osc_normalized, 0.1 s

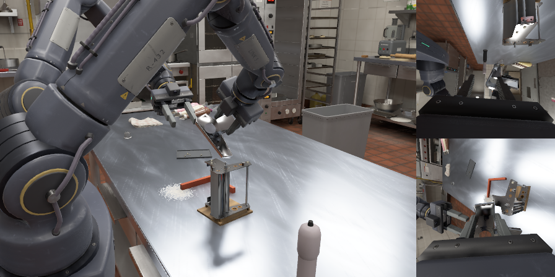R 510 92 292, 0 72 -70, 30 -67 -68, 42. L 433 184 285, 0 -89 -46, 100 -2 3, 50. Base. Camera 69 -699 529, 42 86 -30, 90 -45 0

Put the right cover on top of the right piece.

[0.007, 0.016, -0.021, -0.052, -0.061, 0.061, 0.42, 0.003, 0.041, -0.005, 0.096, -0.056, -0.045, 0.08, 0.000, 0.000, 0.000]
